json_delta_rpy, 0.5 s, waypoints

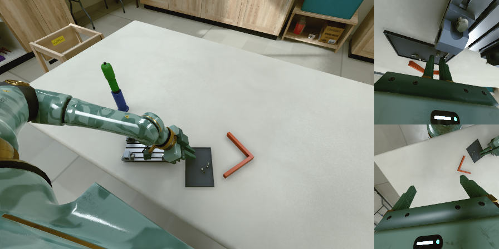R 369 -183 467, 1 0 -100, 0 100 0, 110. L 412 183 28, 35 -48 -80, 81 59 0, 13. Base. Camera 132 38 604, 53 31 -79, 50 -87 0

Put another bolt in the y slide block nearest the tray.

{"right": {"position": {"x": -0.2, "y": -0.2, "z": 0.0}}, "left": {"position": {"x": -0.4, "y": -0.9, "z": -10.3}}}
